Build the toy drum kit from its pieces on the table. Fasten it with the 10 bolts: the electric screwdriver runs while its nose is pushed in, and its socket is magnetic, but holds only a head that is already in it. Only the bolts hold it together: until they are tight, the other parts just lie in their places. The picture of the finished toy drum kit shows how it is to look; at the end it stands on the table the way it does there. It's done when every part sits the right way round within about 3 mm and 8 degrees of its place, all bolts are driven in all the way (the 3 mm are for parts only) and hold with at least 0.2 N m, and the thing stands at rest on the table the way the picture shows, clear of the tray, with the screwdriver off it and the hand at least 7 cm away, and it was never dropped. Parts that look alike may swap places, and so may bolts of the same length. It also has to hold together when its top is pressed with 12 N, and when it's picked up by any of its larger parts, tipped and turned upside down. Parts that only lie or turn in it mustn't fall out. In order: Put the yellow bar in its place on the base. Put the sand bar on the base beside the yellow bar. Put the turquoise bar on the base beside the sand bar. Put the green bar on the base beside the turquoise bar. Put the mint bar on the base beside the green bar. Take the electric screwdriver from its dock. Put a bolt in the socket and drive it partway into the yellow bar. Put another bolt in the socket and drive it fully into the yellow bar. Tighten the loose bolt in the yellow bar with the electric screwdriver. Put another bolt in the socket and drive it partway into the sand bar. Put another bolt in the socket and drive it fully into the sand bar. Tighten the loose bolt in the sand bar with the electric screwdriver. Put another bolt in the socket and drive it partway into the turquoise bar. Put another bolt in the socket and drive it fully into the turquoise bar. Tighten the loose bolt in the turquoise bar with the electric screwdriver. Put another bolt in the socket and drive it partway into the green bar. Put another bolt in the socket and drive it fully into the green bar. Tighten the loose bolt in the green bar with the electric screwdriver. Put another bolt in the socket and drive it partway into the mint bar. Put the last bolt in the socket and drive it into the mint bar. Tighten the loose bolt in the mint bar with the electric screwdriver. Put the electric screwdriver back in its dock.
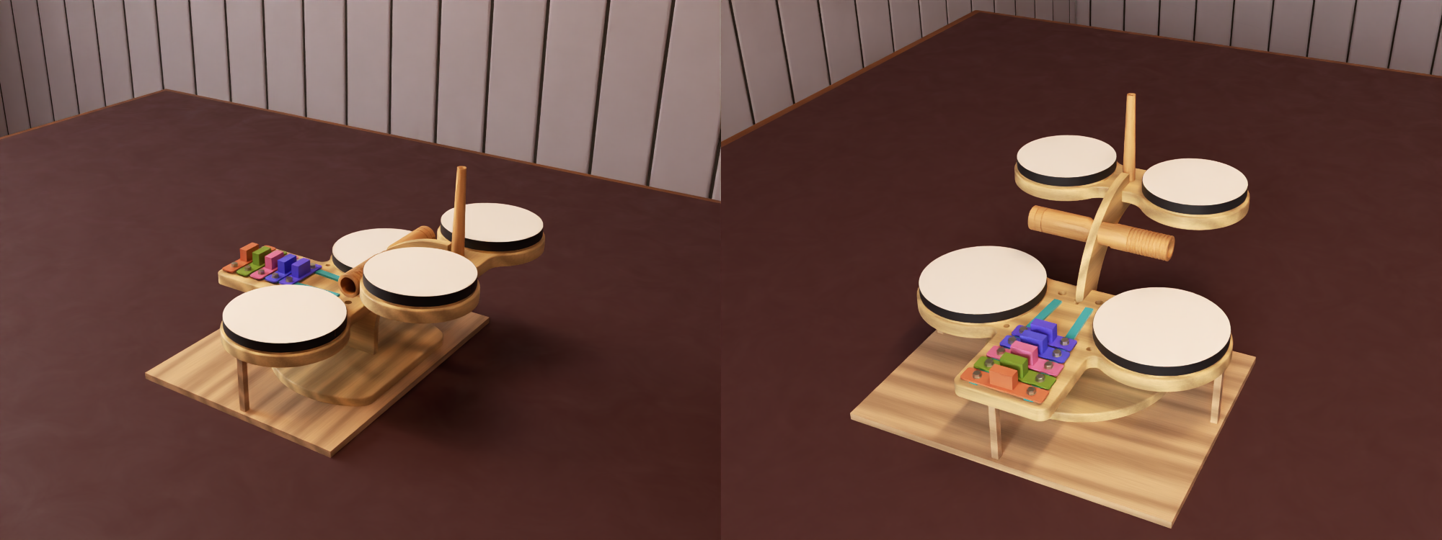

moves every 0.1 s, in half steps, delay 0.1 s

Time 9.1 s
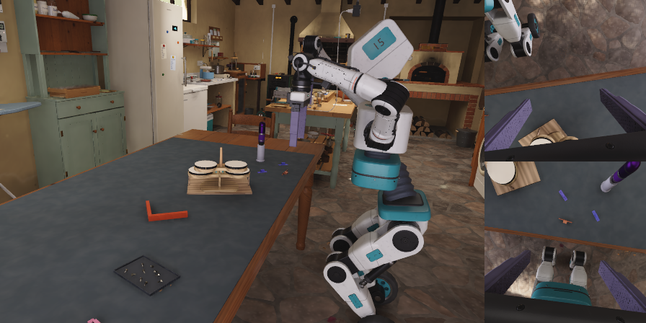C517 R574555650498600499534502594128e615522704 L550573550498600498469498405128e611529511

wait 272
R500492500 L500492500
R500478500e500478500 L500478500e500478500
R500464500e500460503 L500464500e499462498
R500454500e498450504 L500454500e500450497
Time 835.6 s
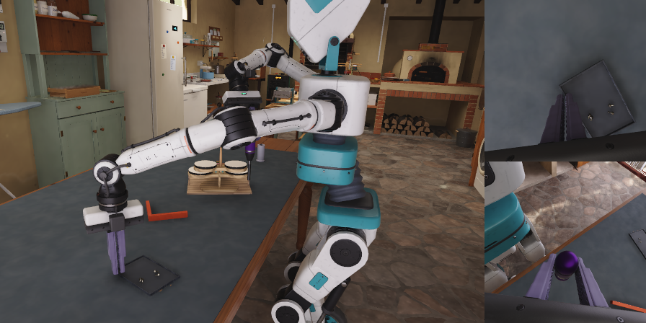C517 R511570538528579445410501456035e532502638 L429634440503600500588498548004e498542444

L501500504500564500500
L501500504500576500500
L499500506500578500504
L499500506500578500500e498498504
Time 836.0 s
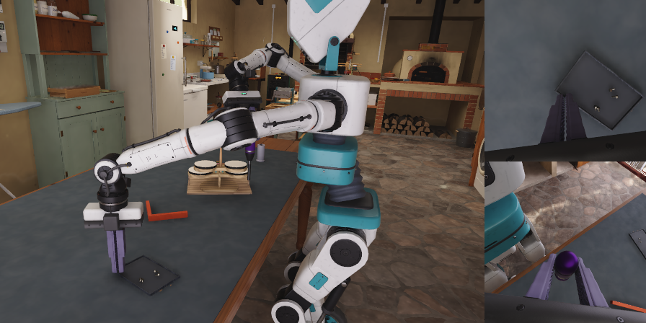C517 R511570538528579445410501456035e532502638 L429634441502600499600498500004e499543444

Re500500500 L500500507502580499500
L500500507500580500500e497500502
Re502506499 L499500506500578500500
L499498506500578500500e498496501
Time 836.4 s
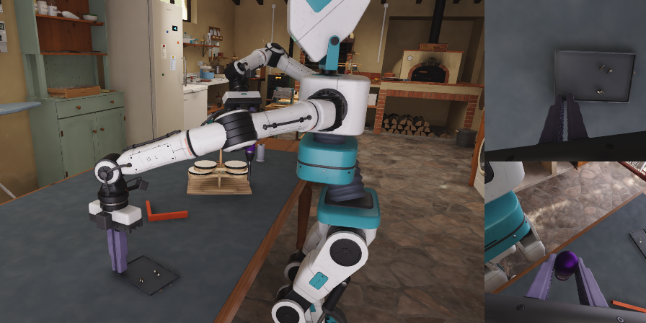C517 R511570538528579445410501456035e532501638 L428634442501600498583498444007e499543444

L501502504500580500500
L498496507500580500500
L502500506500578500500
L499500508500580500500
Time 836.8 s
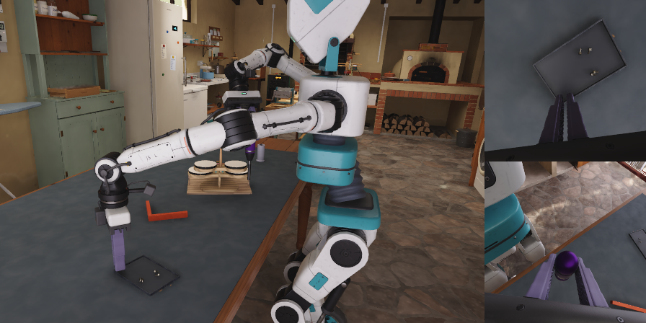C517 R511570538528579445410501456035e532502638 L428634443500600498536498407007e499543444

L499502506500580500503
L500500507500578500500e498496504
Re499498498 L499500506500578500500
L500500507500580500500e498498501
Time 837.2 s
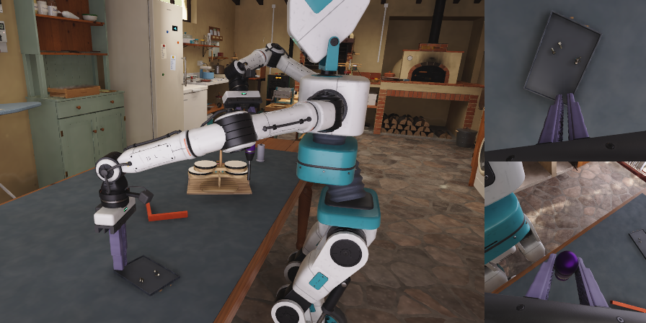C517 R511570538528579445410501456035e532501638 L427633445499600498477498403010e498543444

L499502506500580500500
L498496507500578500500
L502500506500578500500
L500500507500580500505
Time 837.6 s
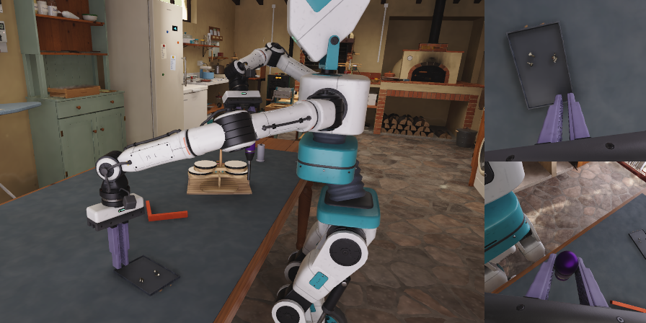C517 R511570538528579445410501456035e532502638 L426634447498600499426498432010e498544444

L499500506500580500500
L499500508500580500500e500496500
L499500506500578500497
L499498506500576500500
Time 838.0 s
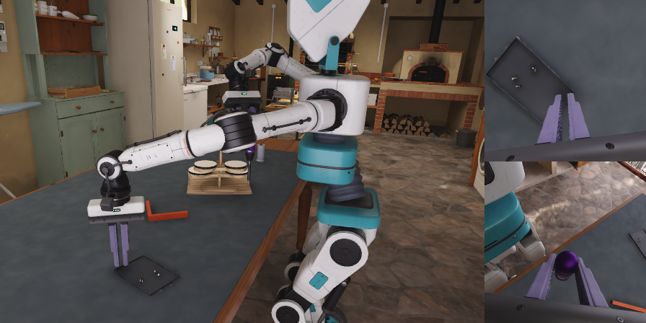C517 R512571538528579445410501456035e532503638 L426634449498600500401498486015e498544444

L501498504500574500500
L502502503500558500500
L500502503501538502500
L498500501501520502500
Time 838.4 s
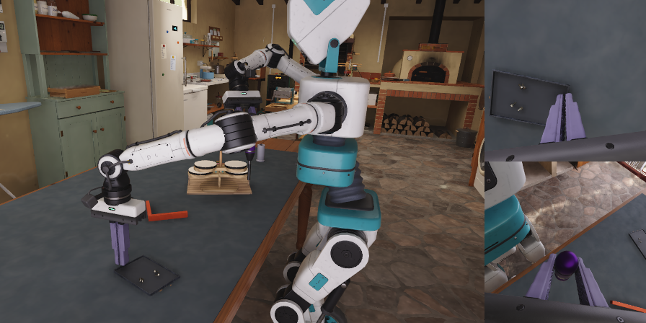C517 R511570538528579445410501456035e532503638 L427634450499600501406498534004e499545444

L500498500
hold
hold
hold
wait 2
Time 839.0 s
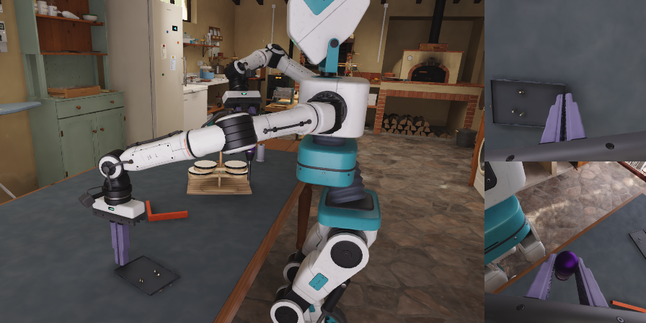C517 R511570538528579445410501456035e532503638 L427634450498600502408498539004e499544444

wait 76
L500500497500492500500
L504500495499482498505
L506500491499464498500
L507500485500446500500
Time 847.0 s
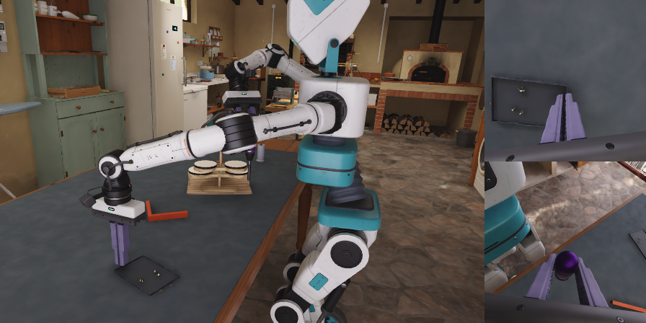C517 R511570538528579445410501456035e532503638 L427634449499600501405498530004e499545444

L509500481500434500500
L509500481500430500503
L509500481500428500500
L509500481500428500496e507492490
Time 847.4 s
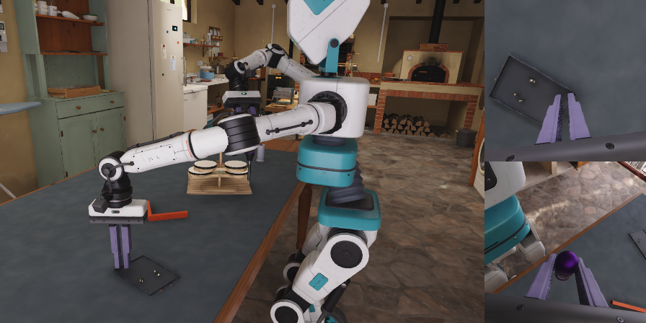C517 R511570538528579445410501456035e532503638 L428634445498600500402498481011e501545441

Re500500500 L510500483500432500500
L510498483500436500500e508496491
L508498487500448500504
L507504490500466500500
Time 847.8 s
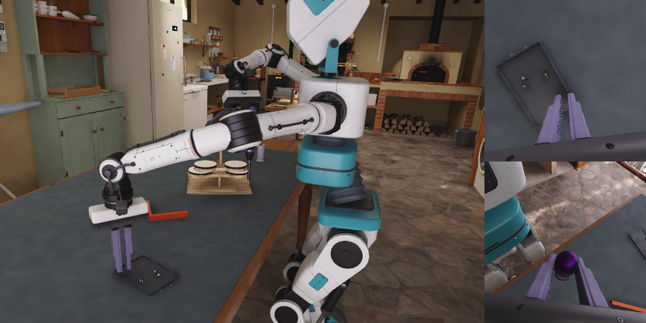C517 R511570538528579445410501456035e532503638 L430634441498600499423498436004e503544439

L502498496500482500500
hold
hold
hold
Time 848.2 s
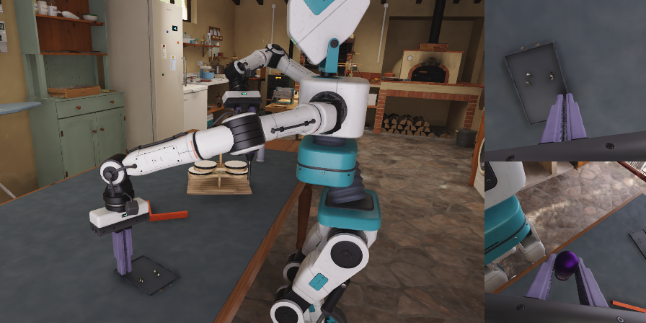C517 R511570538528579445410501456035e532503638 L431634440498600499432498427005e503544439

hold
L500500500
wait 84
L502500499500490500500
L505500496500478500500
L508500494500458500500
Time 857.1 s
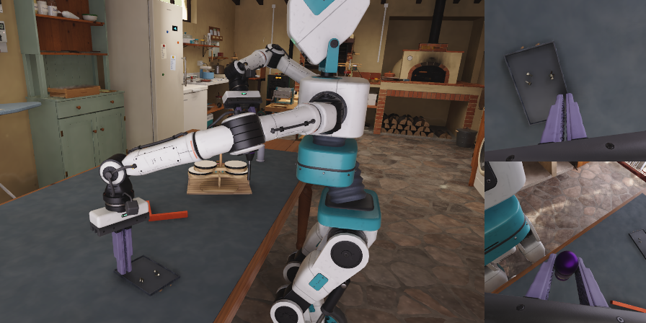C517 R511570538528579445410501456035e532503638 L431634440498600499434498425005e503544439

L510500493500438500504
L511500492500428500500
L513500490500424500500e512492489
L513500490500422500500
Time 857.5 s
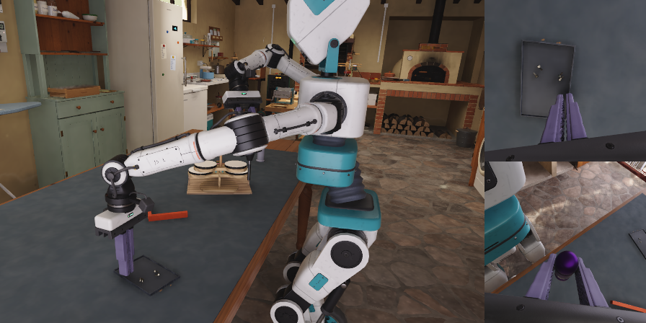C517 R511570538528579445410501456035e532503638 L434634437499600498477498403007e505543436

L513500490500422500500
L513500490500424500500
L513500490500424500500
L513500490500422500500e510492490
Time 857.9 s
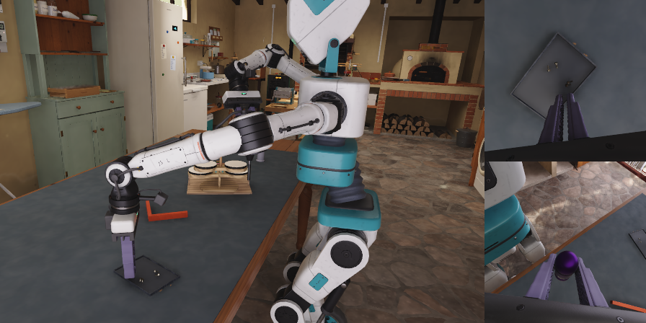C517 R511570538528579445410501456035e532503638 L437634435500600498534498406008e508542434

L513502490500422500503
L512500489500422500500
L513500488500422500504
L513500490500424500500
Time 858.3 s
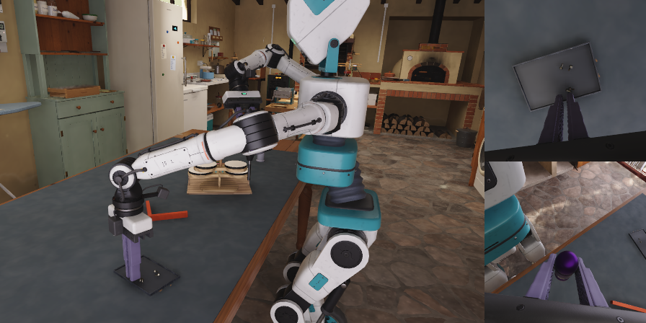C517 R511570538528579445410501456035e532503638 L440634433501600498581498441008e511542432

L512500493500424500496
L513500490500424500500
L513500490500426500500e510492493
L510500493500442500500
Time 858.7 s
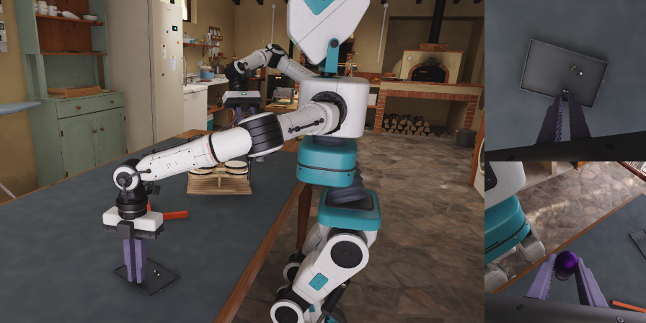C517 R511570538528579445410501456035e532503638 L443634432502600498599498488012e513542430

L505500496500462500500
L503500498500480500500
hold
hold
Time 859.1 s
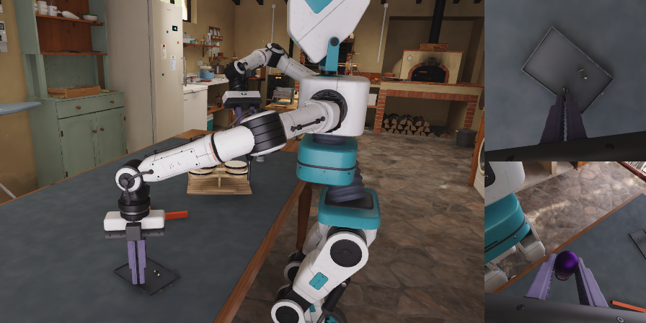C517 R511571538528579445410501456035e532502638 L445634431503600499598497520005e514541429

hold
hold
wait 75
L498500501500498500500
L494500505500492500500
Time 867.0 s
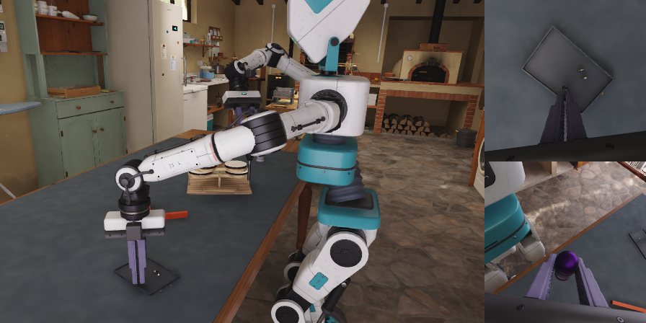C517 R511570538528579445410501456035e532502638 L444634431503600499598498520005e514541430

L486500511501486502504
L471500519501474502500
L457498526500460500505
L449498532500454500500
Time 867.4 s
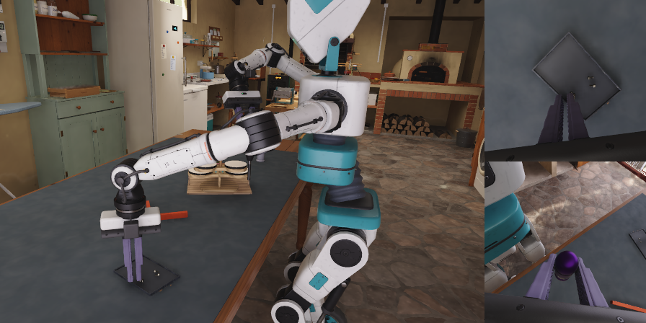C517 R511570538528579445410501456035e532502638 L438634435502600500592498539010e508541434

L449498532500454500497
L462500523500464500500
L476500515498478501500
L489500506498490501500
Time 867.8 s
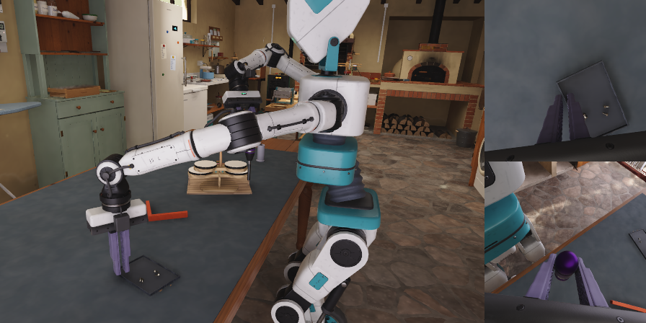C517 R511570538528579445410501456035e532502638 L430634440503600501578498562010e500543442

hold
L500500500
hold
hold
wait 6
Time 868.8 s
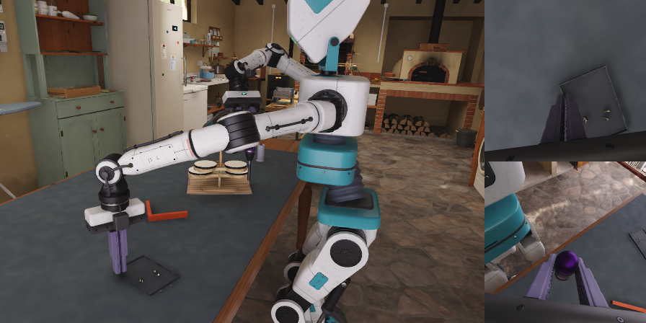C517 R511570538528579445410501456035e532502638 L430634441502600500578498563004e500543442

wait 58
L503494498500496500500
L509486496500490500500
L529476489500478500505
L554470482500462500500
L571482478500450500500
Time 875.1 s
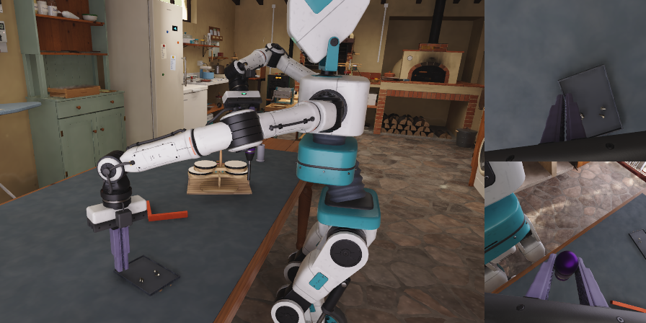C517 R511570538528579445410501456035e532502638 L432631440502600500572498570004e503541438

L574510475502446499500e562490449
L560526480502454499500
L538528487502472499500
L518520494502486499500
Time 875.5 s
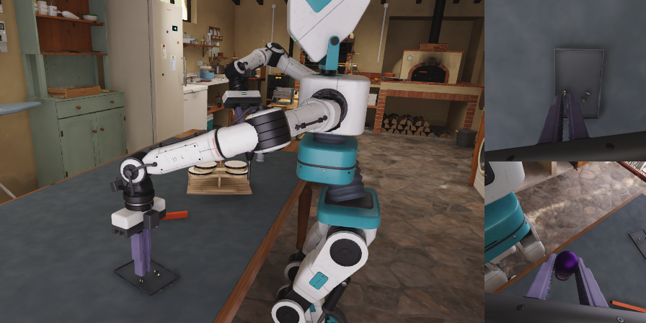C517 R511570538528579445410501456035e532502638 L448632435501600501540498592008e518539427

L506508498
hold
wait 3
L500500500
hold
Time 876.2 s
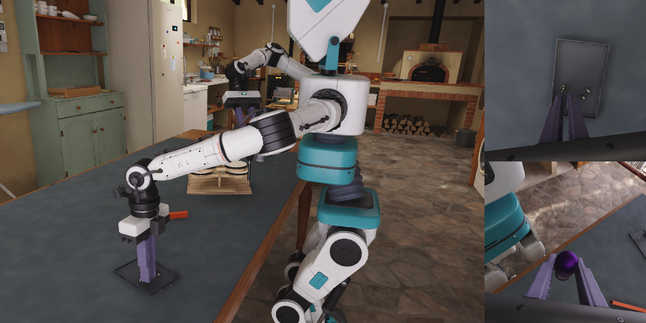C517 R511570538528579445410501456035e532502638 L449634434502600502536497593008e518540427

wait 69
L499500498500510500500
L496500498500520500505
L493500498498538501500
L491500494498558501503
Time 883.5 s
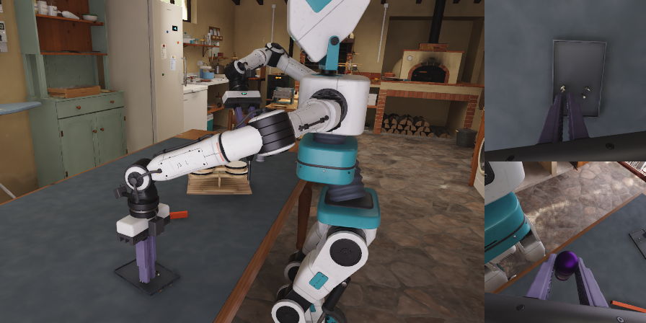C517 R511570538528579445410501456035e532502638 L448634434502600501551498586008e517540427

L490500493500570500500
L490500493500572500494
L488500491500572500500
L490500493499568498500
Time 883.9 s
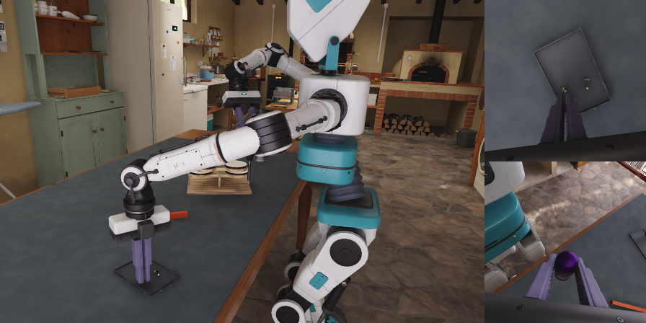C517 R511570538528579445410501456035e532502638 L446634432502600500584498554005e516540428

L492500496498554501500
L495500496498536501500e497494502
L499500496500518500500
hold
